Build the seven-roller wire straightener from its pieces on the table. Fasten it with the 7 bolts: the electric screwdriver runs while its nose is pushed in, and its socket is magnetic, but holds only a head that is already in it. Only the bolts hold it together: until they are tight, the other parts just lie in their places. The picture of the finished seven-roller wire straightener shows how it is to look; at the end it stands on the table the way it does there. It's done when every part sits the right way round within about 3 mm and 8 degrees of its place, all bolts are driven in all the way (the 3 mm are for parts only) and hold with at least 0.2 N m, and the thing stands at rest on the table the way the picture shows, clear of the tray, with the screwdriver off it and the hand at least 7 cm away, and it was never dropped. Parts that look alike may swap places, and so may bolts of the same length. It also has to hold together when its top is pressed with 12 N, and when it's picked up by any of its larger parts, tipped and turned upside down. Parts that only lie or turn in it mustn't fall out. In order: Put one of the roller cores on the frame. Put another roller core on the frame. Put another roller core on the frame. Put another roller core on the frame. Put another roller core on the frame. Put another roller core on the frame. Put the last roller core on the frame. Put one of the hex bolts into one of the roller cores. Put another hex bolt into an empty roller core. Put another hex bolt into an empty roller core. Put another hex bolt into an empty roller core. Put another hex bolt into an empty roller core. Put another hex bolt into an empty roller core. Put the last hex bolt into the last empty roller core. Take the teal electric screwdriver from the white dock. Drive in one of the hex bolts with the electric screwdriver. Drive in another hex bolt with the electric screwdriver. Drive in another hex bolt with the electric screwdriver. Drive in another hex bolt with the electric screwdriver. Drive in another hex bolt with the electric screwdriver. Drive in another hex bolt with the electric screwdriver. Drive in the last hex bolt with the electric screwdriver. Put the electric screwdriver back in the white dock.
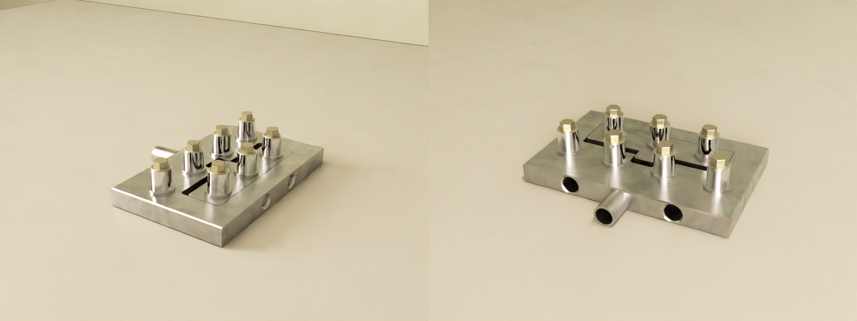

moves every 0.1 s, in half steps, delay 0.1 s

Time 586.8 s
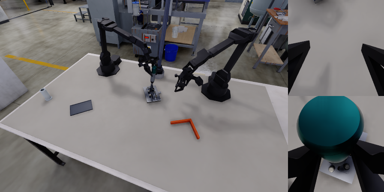C545 R512645442536579451420499441031 L551660425471595511531499595066

R506484502
hold
R506484502
R506484502
R506484502498500498500
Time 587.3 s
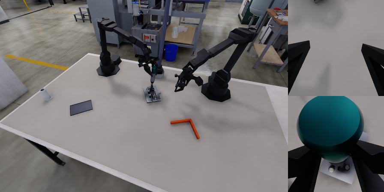C545 R512645442536579451420499440031 L551660425471595511531499595066

hold
hold
hold
R506484500
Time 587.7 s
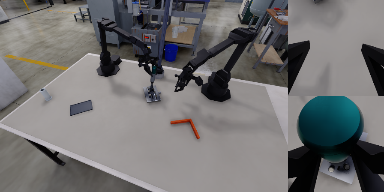C545 R512645442535579451420499441031 L551660425471595511531499595066

hold
hold
hold
R508484500
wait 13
R506476500496500494500
R504452500494500490500
R500430498492502486500
R496420500492502484500
R494414500490504484500
R494418500492504484500
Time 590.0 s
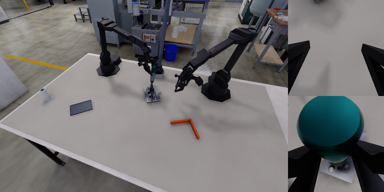C545 R512643443536579450419500441031 L551660425471595511531499595066

R494426500492504486500
R494428500492502486500
R494426500492502486500
R496426500492502486500
